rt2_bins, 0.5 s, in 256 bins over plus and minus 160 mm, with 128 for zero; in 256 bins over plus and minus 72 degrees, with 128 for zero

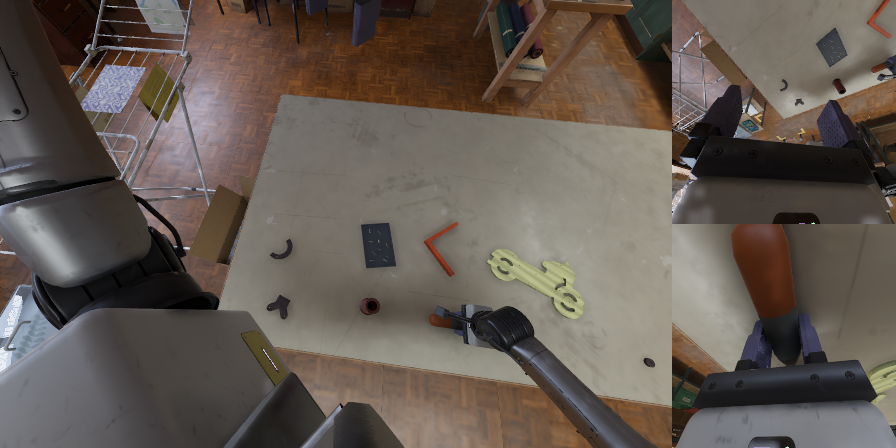R 444 -224 19, 0 0 -100, 76 65 0, 35. L 481 347 519, 0 0 -100, 0 -100 0, 94. Base. Head 48 69. Camera 197 41 724, 24 27 -93, 74 -67 0

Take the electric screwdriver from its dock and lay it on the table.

0 128 128 127 128 128 128 123 128 128 128 128 128 128 0 128 128 128 128 128
